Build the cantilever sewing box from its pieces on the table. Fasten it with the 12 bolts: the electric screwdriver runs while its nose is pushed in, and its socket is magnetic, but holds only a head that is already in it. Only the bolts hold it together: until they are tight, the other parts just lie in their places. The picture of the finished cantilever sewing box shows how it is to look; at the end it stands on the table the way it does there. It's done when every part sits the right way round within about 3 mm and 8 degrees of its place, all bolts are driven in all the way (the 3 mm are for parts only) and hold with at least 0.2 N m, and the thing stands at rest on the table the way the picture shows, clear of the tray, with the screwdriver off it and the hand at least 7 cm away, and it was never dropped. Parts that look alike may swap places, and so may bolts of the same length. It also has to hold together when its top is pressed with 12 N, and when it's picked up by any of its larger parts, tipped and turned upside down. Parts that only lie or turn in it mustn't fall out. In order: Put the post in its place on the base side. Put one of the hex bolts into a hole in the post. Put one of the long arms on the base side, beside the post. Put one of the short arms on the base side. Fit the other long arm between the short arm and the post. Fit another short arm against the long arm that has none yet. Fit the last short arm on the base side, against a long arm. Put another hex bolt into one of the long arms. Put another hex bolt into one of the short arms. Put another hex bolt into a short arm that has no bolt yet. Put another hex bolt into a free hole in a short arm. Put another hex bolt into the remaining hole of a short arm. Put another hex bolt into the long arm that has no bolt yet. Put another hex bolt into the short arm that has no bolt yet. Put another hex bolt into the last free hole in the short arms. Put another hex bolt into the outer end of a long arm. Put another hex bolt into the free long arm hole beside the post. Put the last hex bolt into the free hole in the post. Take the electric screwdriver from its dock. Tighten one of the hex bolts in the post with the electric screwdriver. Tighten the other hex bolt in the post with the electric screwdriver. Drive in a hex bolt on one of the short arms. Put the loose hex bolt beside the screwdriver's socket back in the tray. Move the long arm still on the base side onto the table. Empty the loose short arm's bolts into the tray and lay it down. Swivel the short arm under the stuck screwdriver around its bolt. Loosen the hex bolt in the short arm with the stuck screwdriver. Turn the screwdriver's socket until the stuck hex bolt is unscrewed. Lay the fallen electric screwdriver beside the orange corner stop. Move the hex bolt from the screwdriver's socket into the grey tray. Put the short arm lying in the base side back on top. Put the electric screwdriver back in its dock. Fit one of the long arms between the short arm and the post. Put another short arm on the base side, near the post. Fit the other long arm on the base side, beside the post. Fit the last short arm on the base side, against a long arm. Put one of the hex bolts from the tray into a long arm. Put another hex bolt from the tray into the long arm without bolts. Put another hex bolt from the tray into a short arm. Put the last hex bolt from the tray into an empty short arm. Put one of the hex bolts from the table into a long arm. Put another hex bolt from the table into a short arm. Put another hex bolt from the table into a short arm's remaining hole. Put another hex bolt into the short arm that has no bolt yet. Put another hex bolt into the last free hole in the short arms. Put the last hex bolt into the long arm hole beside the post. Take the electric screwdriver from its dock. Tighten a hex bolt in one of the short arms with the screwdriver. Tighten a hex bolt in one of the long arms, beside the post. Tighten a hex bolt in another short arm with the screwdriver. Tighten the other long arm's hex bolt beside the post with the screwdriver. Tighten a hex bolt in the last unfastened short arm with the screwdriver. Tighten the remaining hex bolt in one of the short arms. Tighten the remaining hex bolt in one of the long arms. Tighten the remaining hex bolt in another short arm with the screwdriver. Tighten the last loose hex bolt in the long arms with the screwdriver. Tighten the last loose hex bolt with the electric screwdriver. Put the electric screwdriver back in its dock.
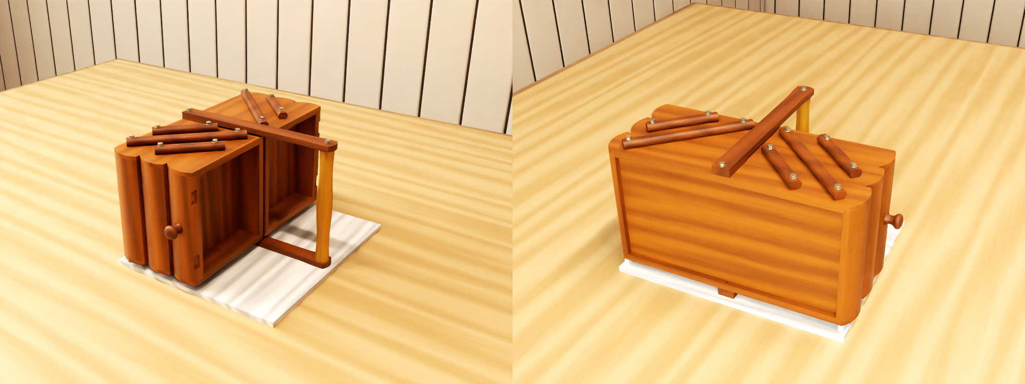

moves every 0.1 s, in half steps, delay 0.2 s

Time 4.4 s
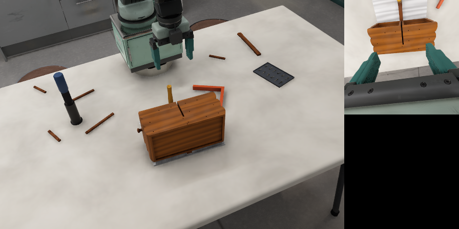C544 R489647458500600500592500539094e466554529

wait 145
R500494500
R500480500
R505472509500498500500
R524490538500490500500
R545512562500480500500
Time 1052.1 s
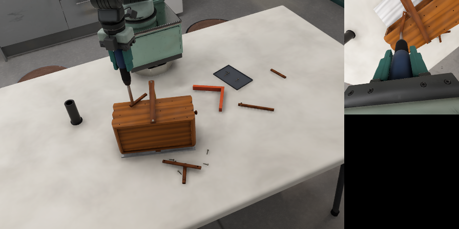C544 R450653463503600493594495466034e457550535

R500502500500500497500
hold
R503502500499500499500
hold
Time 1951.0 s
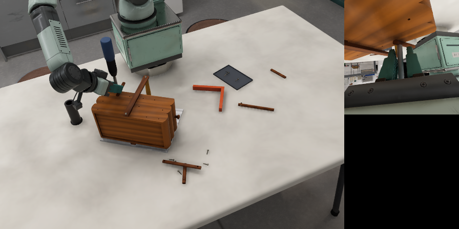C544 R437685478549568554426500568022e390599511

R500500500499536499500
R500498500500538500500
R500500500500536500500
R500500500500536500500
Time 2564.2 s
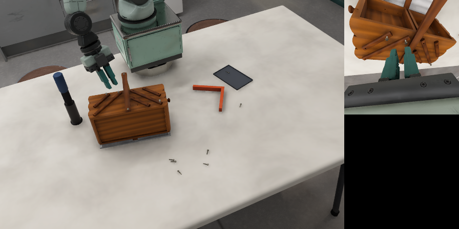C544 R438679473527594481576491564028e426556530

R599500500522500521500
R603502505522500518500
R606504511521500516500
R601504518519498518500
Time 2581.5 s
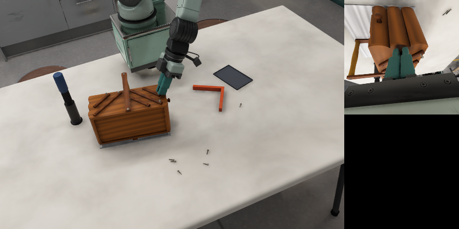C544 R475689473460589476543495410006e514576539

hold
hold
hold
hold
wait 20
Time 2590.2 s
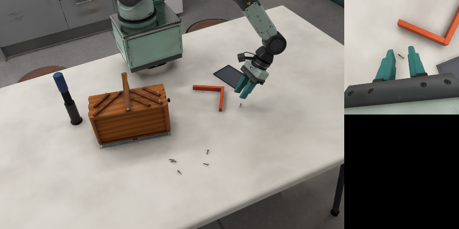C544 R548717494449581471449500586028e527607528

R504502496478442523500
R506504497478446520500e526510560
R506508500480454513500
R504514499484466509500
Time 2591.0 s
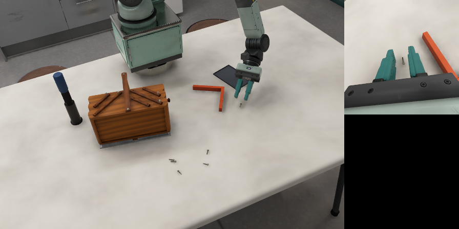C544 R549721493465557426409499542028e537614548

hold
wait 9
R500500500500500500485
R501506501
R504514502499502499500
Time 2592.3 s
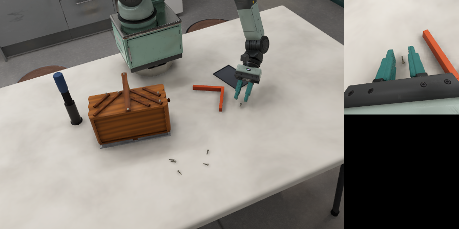C544 R549722493465558426409499542028e537614548

R503518503499504499500
R503516503
R501516501
R501512499
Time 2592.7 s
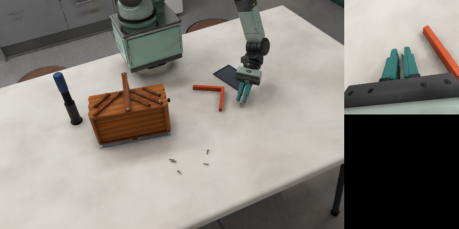C544 R550725493464557426410500544013e538618548

R501508499
R500508500
hold
hold
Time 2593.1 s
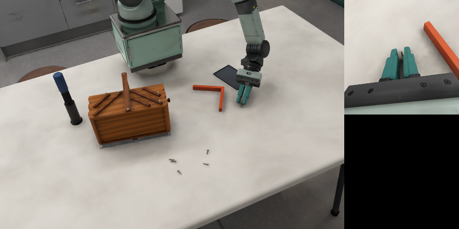C544 R550727493464557426410500544013e538620548

hold
hold
Re501502504
hold
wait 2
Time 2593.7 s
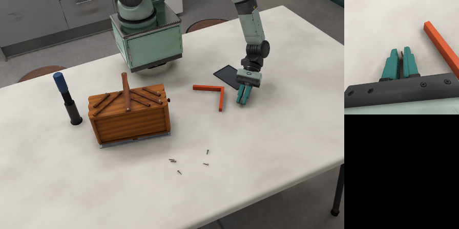C544 R550727493464557426410500544013e538620549

hold
R500504500503502500500
R500502500503506500500
R500500500501514499500
R501500501500522500500
R501500501500528500500
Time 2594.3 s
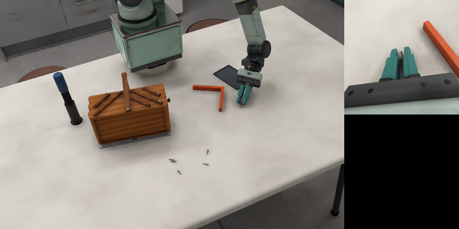C544 R550727493460558429413500549013e538621547

R501502501500524500500
R501504501500514500500
R500504500500506500500
R500504500
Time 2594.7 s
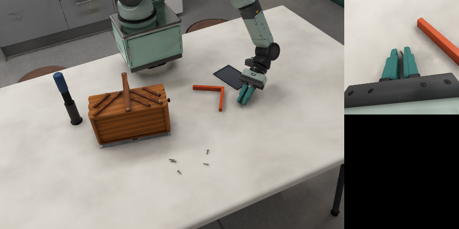C544 R551727494449557436422500562013e538625544

hold
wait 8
R500502500501502499500
R501500501501508499500
R503498500500516500500
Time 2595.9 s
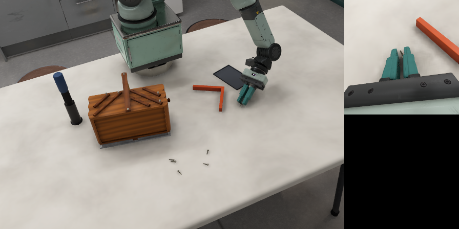C544 R551727494448557436422500563013e538626544

R503498500500522500500
R504500502500522500500
R501504501500516500500
R500504500500510500500
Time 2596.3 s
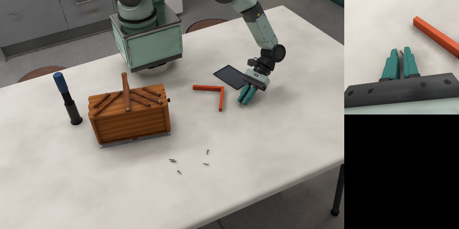C544 R551727494441558444431500573013e537630541

hold
hold
hold
hold
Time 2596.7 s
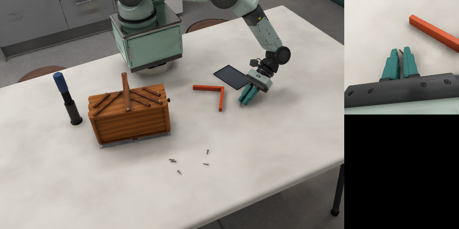C544 R551727494437558448436500577013e537632540

Re504500510
hold
hold
hold
hold
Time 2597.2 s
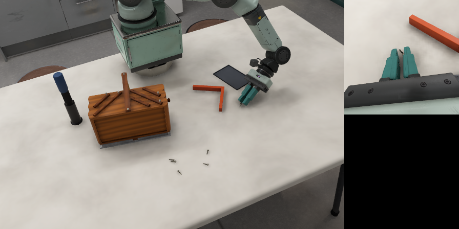C544 R551727494437557448436500577013e538632542

R500502500500506500500
R500500500500516500500
R500498500501528499500
R503498500501542499500
R504500502500542500500
R501504501500534500500
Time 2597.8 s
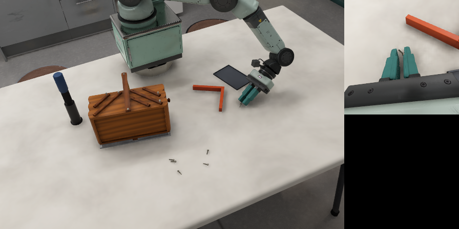C544 R552727494429558459450500586013e536640538

R500506500500522500500
R500504500
R500502500500502500500
hold
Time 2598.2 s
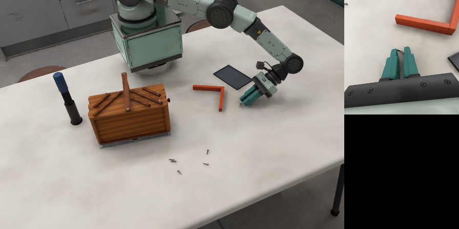C544 R552727494422558476470500595013e534650535

hold
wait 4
R500502500500500500487
hold
hold
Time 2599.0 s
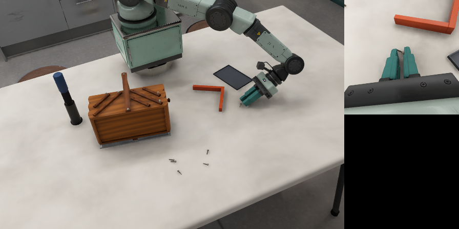C544 R552727495422558476471500596013e534651535

hold
hold
hold
hold
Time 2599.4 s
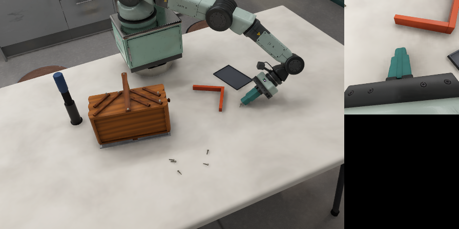C544 R552727494422558476471500596000e534651535

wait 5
R499502501500498500514
R499502501500498500513
hold
hold
hold
hold
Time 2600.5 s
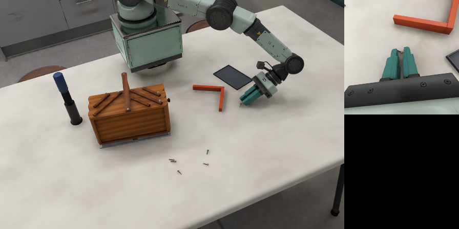C544 R552727495422558476470499595012e534650535

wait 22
R499488496
R499470496500500497500
R502466496505502482500
R500474497511502465500
R497480500513502452503
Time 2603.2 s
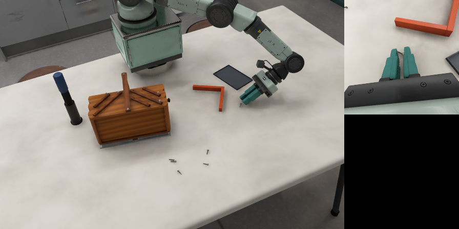C544 R552723495423560477470499596013e534639533

R499482501516504444500
R501482501518504437500
R503484503516504438500
R503486500516502444500
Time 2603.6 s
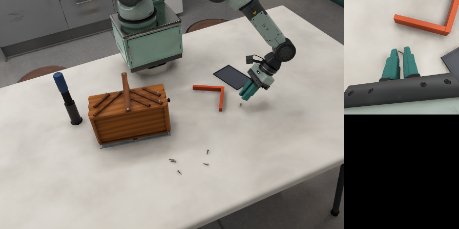C544 R552719494451586486473500596016e525608523

R503490500514502454500
R503500500510502466500
R500514500506502478500
R500524500505502487500
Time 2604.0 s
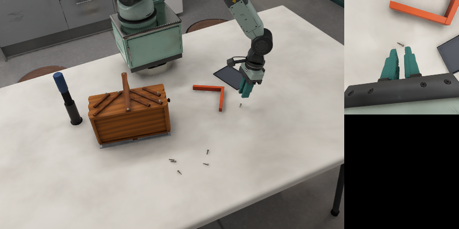C544 R552716494487599497474500597016e512595515

R500528500
R500528500
R500526500
R500520500
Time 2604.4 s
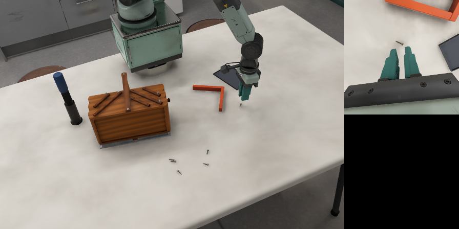C544 R552722494495600500475499597016e511598512

hold
R500502500
hold
hold
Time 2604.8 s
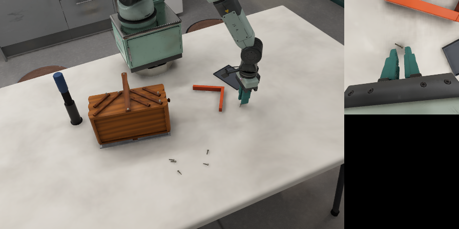C544 R552725494495600499475499597016e512600511

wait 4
R500502500
R503506500
R504510502
R504510502
R504508502
R504508502499500499500
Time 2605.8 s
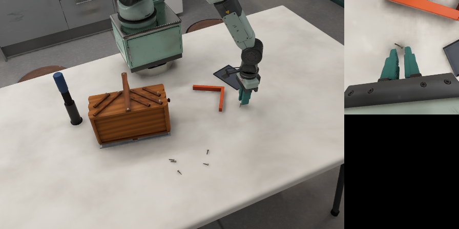C544 R553727495494600499475499597016e513601511

R506510500
R506510500
R504506502
R503504503
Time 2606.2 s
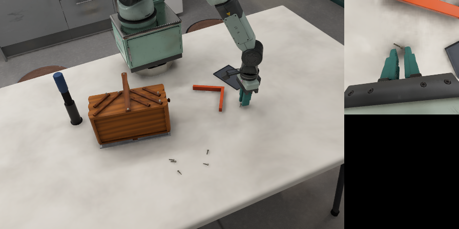C544 R554729495495600499475500597016e514603512

R504504502
R503504500
R503504500
R504504502
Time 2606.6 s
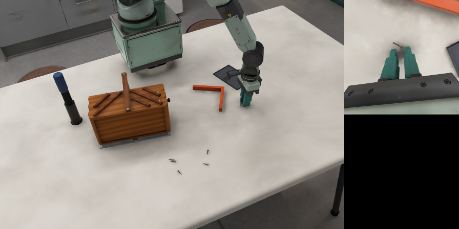C544 R555730495495600499475500597016e514604512

R500500500
hold
hold
hold
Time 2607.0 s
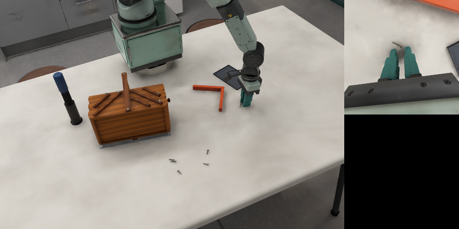C544 R555730495495600499475500597016e514604512

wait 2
R500500500500500500497
hold
R500500500500500500497
hold
R500500500500500500497
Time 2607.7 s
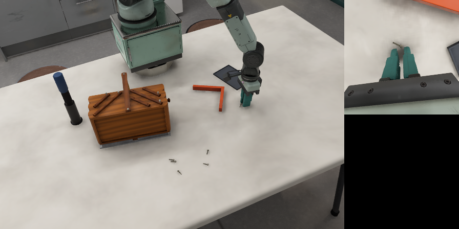C544 R555730495495600499475500597010e514604512

hold
R500500500500500500497
hold
hold
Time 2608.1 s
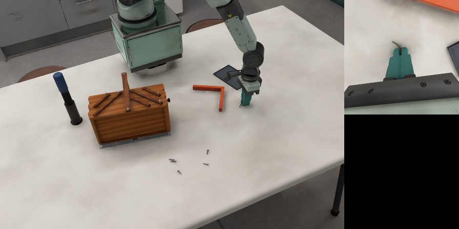C544 R555730495495600499475500597000e514604512

hold
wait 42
R500488500
R500470500500500500540
R496462498500516500540
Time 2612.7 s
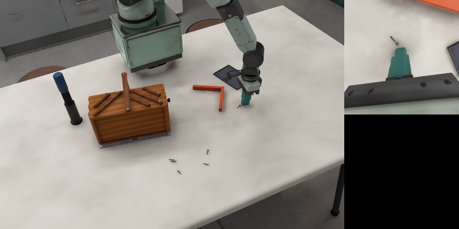C544 R555729495495600499475500597000e514603512

R490464495501542499540
R490470493500560497540
R489476491499564496540
R488478493499564496531
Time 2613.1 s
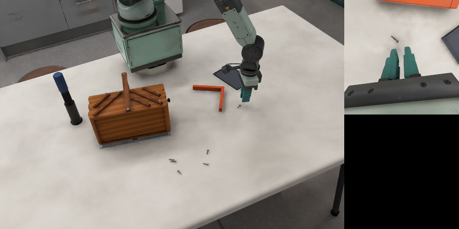C544 R553721494496600500503500600029e512597513

R488478493500566497500
R490482493500558497500
R490486493500548497500
R493496496499532499500
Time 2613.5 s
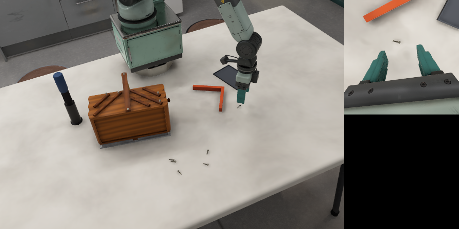C544 R551717492499600501548500588060e511591516

R497506497499516499500
R500510500500506500500
hold
hold
